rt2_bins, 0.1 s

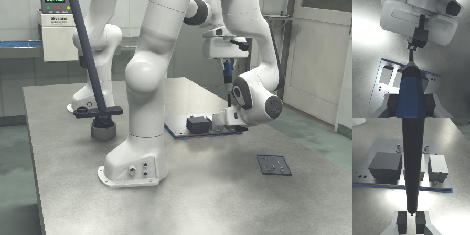R 435 -237 101, 0 89 -45, 100 0 0, 11. L 435 -173 288, 0 -28 -96, -97 -24 7, 30. Camera -304 -1487 591, 36 88 -32, 93 -37 3

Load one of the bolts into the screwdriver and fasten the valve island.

0 128 127 128 128 128 128 201 128 128 128 128 128 128 255
